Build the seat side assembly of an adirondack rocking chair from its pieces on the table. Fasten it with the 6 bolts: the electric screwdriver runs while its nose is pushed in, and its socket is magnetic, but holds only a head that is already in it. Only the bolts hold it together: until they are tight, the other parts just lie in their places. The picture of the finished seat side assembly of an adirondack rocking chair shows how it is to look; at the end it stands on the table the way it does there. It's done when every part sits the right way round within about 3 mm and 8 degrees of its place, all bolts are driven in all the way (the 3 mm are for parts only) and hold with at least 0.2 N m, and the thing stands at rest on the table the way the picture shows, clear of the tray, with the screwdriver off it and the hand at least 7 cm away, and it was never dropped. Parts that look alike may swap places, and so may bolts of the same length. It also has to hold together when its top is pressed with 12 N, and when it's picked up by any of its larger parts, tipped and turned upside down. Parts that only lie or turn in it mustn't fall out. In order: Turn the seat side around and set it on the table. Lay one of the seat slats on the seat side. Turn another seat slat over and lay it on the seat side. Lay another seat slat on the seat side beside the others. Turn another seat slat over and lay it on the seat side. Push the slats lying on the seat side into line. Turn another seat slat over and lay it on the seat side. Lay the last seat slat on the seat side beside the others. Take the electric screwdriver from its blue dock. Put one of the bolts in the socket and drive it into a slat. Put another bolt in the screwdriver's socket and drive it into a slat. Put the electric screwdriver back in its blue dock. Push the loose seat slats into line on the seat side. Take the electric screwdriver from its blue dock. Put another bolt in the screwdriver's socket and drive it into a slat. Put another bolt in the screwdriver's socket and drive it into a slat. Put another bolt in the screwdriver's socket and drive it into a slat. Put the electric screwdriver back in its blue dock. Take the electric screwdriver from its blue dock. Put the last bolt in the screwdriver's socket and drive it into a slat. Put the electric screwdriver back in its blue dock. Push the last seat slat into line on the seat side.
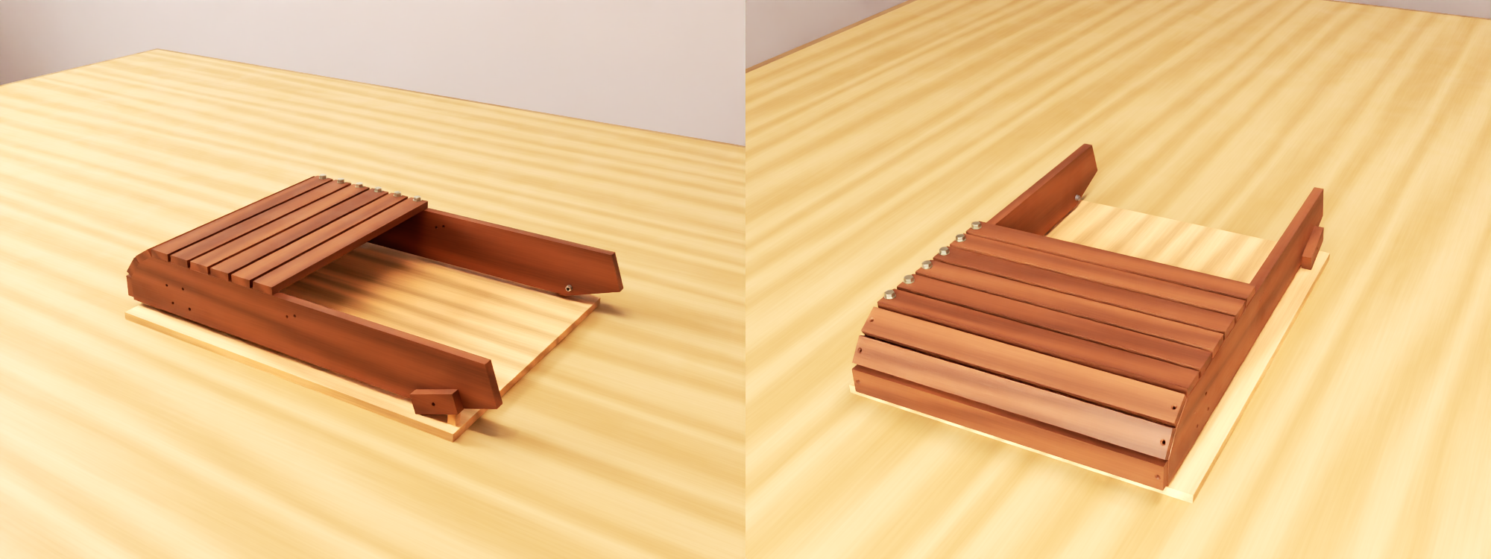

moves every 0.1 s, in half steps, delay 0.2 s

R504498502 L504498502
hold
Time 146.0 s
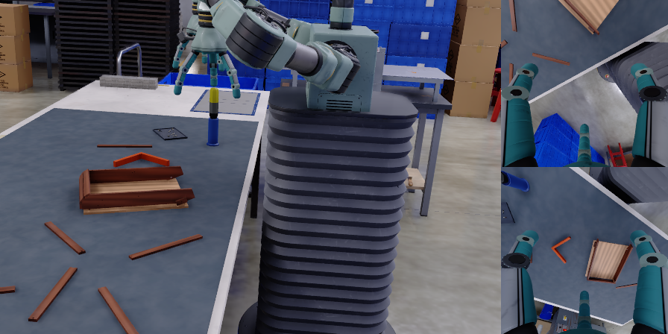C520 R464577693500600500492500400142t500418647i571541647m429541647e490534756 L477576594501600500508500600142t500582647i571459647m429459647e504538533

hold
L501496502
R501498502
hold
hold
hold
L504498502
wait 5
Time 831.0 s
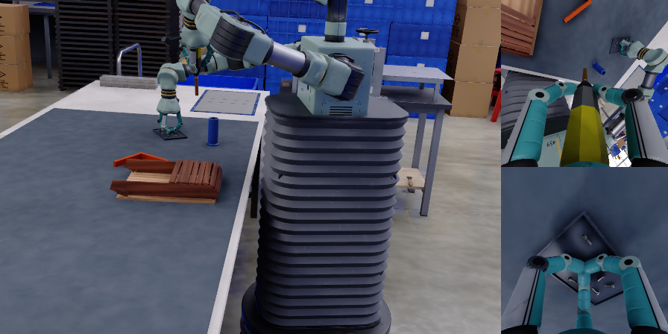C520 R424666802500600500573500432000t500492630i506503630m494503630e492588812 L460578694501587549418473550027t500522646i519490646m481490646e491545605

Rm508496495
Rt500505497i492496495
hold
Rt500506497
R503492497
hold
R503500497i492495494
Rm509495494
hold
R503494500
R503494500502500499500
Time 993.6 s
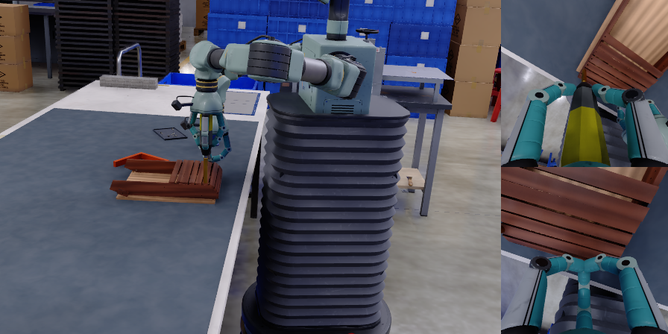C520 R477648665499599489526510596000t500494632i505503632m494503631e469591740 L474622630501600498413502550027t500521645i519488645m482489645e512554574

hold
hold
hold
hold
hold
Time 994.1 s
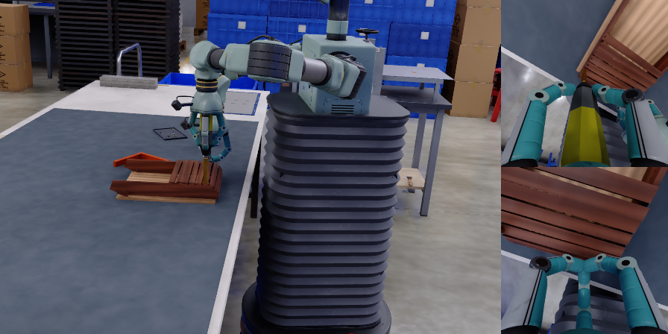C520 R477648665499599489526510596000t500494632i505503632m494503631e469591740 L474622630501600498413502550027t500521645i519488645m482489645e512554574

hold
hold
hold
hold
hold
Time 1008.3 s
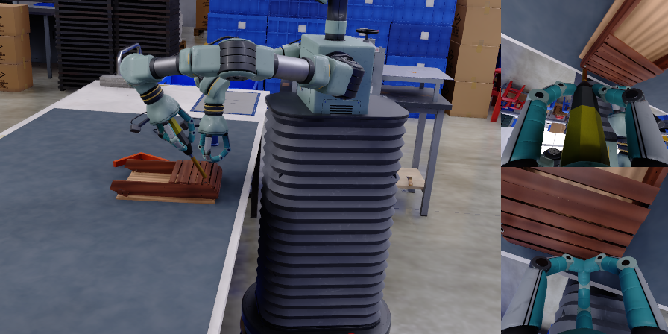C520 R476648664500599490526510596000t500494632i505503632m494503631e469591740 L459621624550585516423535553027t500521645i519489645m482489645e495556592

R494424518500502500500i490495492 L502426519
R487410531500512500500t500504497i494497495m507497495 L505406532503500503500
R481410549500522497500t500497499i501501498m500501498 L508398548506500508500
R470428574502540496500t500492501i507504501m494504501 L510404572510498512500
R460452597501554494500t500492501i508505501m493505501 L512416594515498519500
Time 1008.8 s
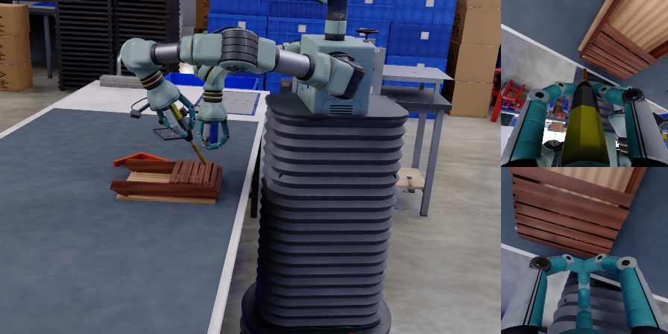C520 R474635668499599490530510595000t500493632i505503632m493503631e468582744 L459608628549585517423534554027t500521645i519489645m482489645e496549594

R451474614502570493500 L512430614519496523500
R444490625502578493500e510516611 L511438625521496526500
R441496630504584492500 L509442632523494528500
R439500632504586492500 L509446632524494530500
R441498630502588493500 L510448633522494531500
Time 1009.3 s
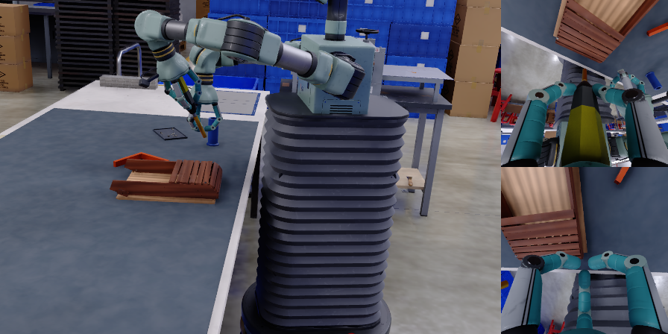C520 R464629689499600491568507573015t500485633i513508633m487508632e468581764 L460595649535589528418515555027t500521645i519489645m482489645e498545594

R442500629503588495500 L510448633522496531500
R441498627503586495500 L509448635521496532500
R440498629503586495500 L509448635521496532500e481490536
R441496627503586495500 L507452626520496530500
R443494626505586496500 L505456614519496526500
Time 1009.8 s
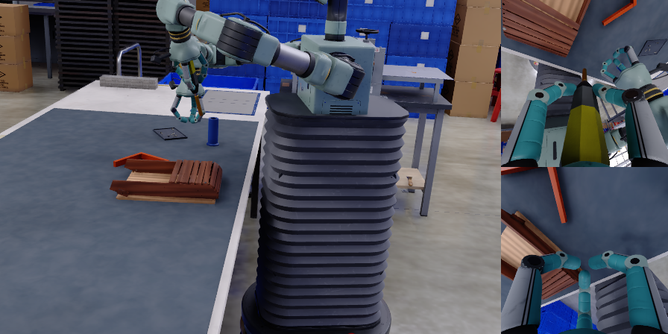C520 R452629714499600493598502521015t500485633i513508633m486508632e474583784 L460585675515590541416490553027t500521645i519489645m482489645e495545598

R447494625505588496500 L503464590515496521500
R447496625505588496500e534506558 L502472566513498516500
R447496628505588496500 L501480536
R445498629505586496500
R444500631503586497500 L503494503
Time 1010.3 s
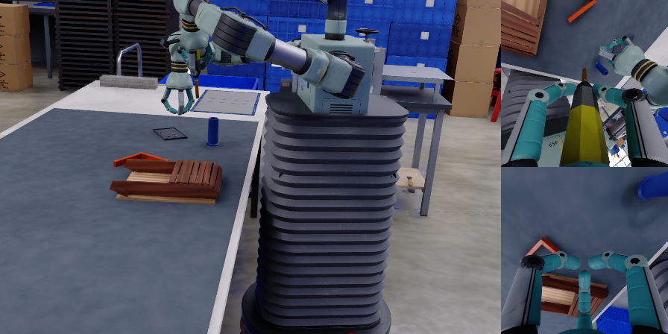C520 R440629739499600496593499463015t500485633i513508633m486508632e481583798 L460579693502587549417474550027t500521645i519489645m482489645e492542604

R444500628503586497500
R445498627504586499500
R447498625504586499500
R445498627504588499500
R444500628504586499500 Lm532521475
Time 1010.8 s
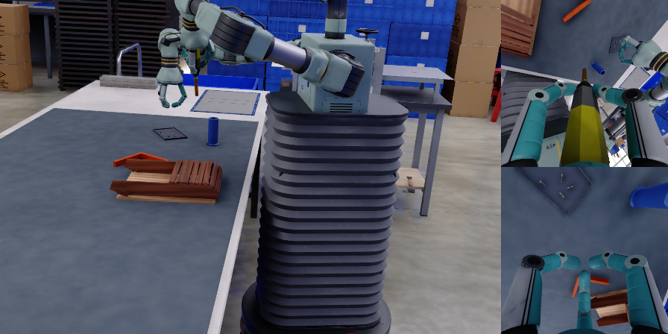C520 R428629765500600498556498417015t500485633i513508633m486508632e486582806 L460579694502587550417473550027t500521645i519489645m482489645e492542604

R448506620504582499500
R453514607503572500500
R463530584503558500500
R474548563503542500500
R483570537503524500500 Lm533520475
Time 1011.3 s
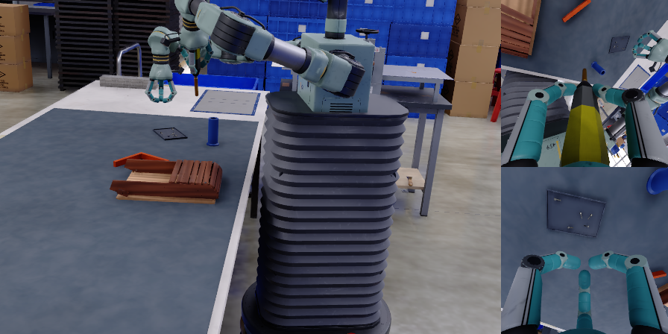C520 R418632788500600499506499400015t500485633i513508633m486508632e486582806 L460579694502587550417473550027t500521645i519489645m482489645e492542604

R491586518501512502500
R495588507
R498580501
R502560499501500502500
R503542497
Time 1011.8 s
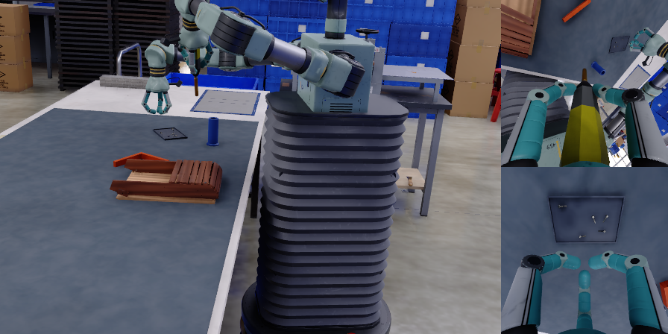C520 R415647793500600500495500400015t500485633i513508633m486508632e485590802 L460579694502587550417473550027t500521645i519489645m482489645e492542604

R503524497
hold
hold
hold
hold
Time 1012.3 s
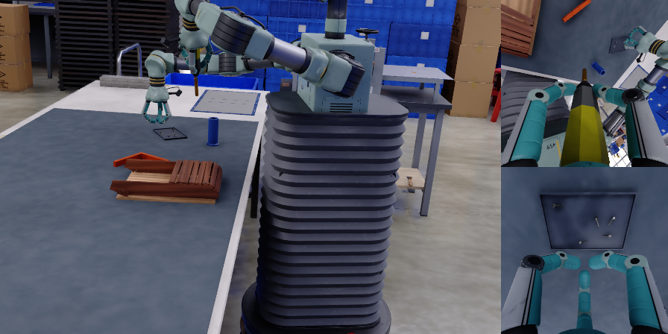C520 R415654793500600500495500400015t500485633i513508633m486508632e485593801 L460579694502587550417473550027t500521645i519489645m482489645e492542604

hold
hold
hold
hold
hold
hold
hold
hold
hold
Li467521475
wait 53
R506498501502500499500t500495500i504502500m496502500
R512510506507500487500
R521522514513500474500
R528536519519498464500
R530542522520498461500
R524540514516498472500e450496404
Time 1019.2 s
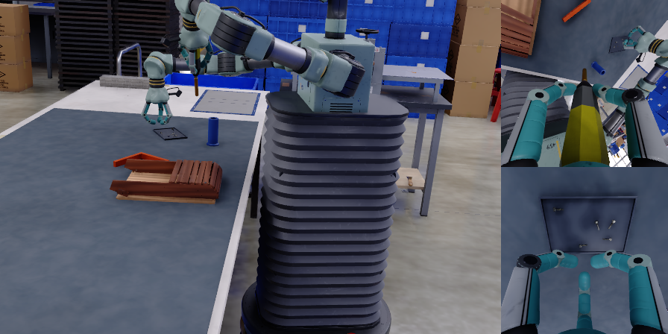C520 R416656795508600504495504400023t500480633i517510633m483510632e481592796 L460579694502587550417473550027t500521645i519489645m482489645e492542604

R518530506
R513520503
R511512501
R513508500
R517504499
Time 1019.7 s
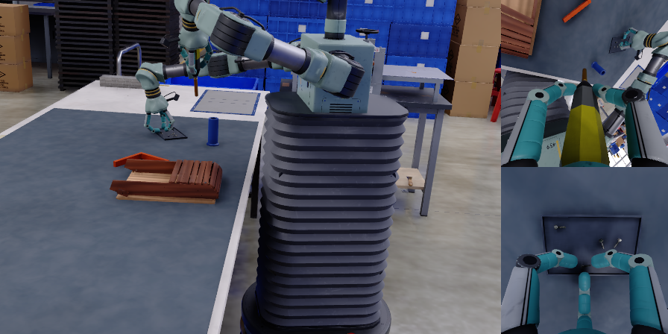C520 R420663797523597512498513401024t500480633i517510633m483510632e476592786 L460579694502587550417473550027t500521645i519489645m482489645e492542604

R520502502
R524500504m499501502
R521494506
R518488506
R513484503m499501502
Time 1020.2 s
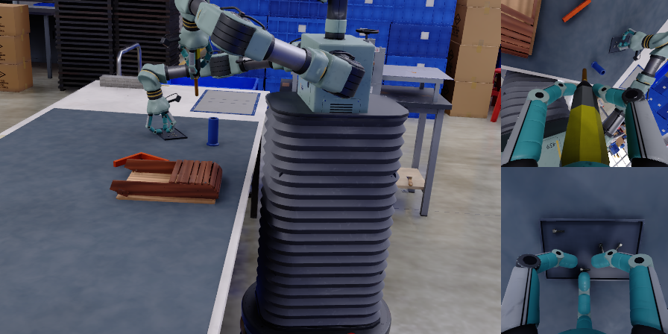C520 R422664798522597512498513401023t500480633i517510633m483509631e479593791 L460579694502587550417473550027t500521645i519489645m482489645e492543604

R508480501
R506482498
Rm501500499
hold
Lm532521475
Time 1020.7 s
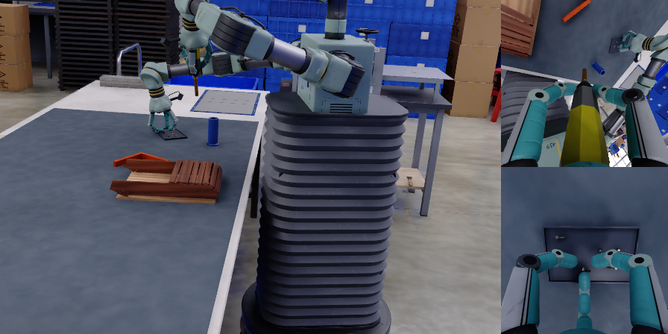C520 R423662799522597512498513401025t500480633i517510633m482510634e480591794 L460579694502587550417473550027t500521645i519489645m482489645e492543604

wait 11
R503492497 Li468522475
R505484496
R506472495
R509458492495494504500
R516450487492486509500t500505500i496498500m504497500 Lm532520475
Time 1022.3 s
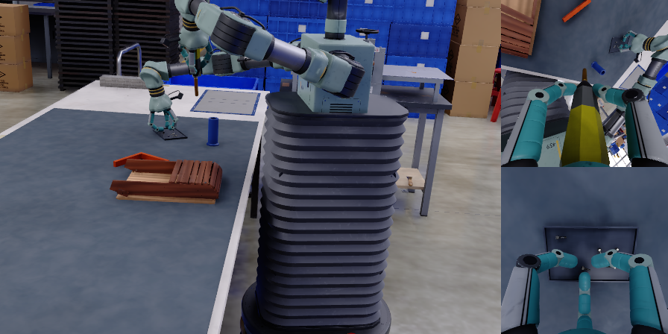C520 R423661799523597512498513401024t500480633i517510633m483510633e480591794 L460579694502587550417473550027t500521645i519489645m482489645e492543604

R522448482485472517500t500502499i497499499m502498499
R527456476480462524500t500504497i493496496m506496496 Li467521475
R530472473479456528500t500507496i490494494m509495494
R528490475480458526500t500508496i490494493m510495494 L503496497498500501500
R520502481486468521500i493496496m507496496
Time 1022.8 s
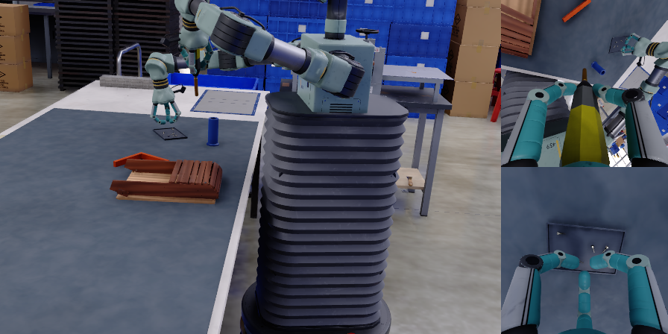C520 R425653796512599508511506401015t500484631i513507631m487507631e489588808 L460579694502587550417473550027t500521645i519489645m482489645e492543604

R513506487490478513500t500496504i506504505m495503505
R507506492
Rt500495504
Ri503502502
R504496499
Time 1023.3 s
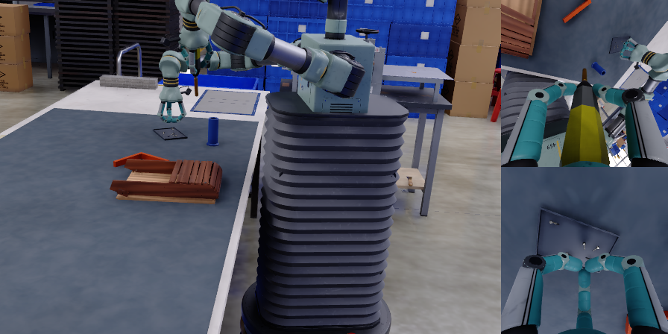C520 R428653793500600500529500404012t500485632i512507632m488507632e495590815 L460579694501587549418473550027t500521645i519489645m482489645e492542604

hold
R504496499501500502500
hold
R502496499
hold
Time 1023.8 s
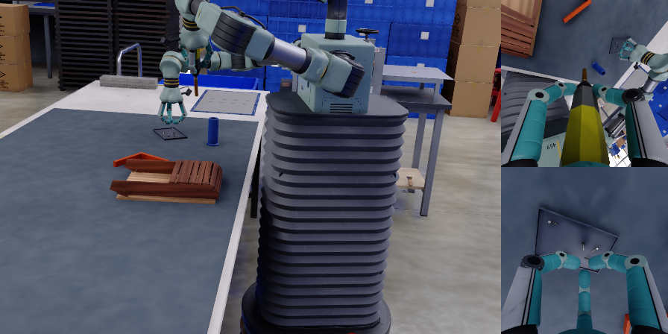C520 R428654793500600500530500404015t500485633i513508633m487508632e496590815 L460579694501587549418473550027t500521645i519489645m482489645e492542604

Lm532521475
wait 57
R503498497
R503506497500496500500
R503516497500490500500
R503532500500482500500
R503544503500478500500
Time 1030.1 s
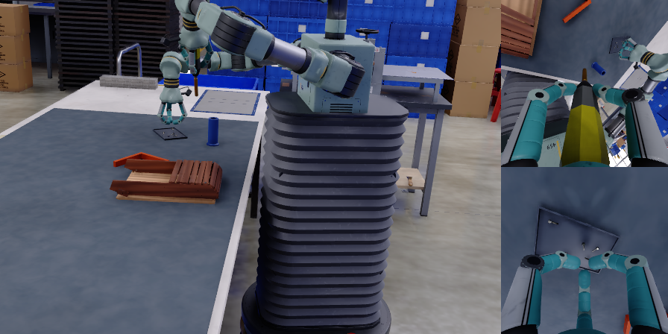C520 R428655793500600500531501405015t500485633i513508633m487508632e495591815 L460579694501587549418473550027t500521645i519489645m482489645e492542604

R503550503500480500500
R503548500
R504538499
R504528499
R503516500500498500500
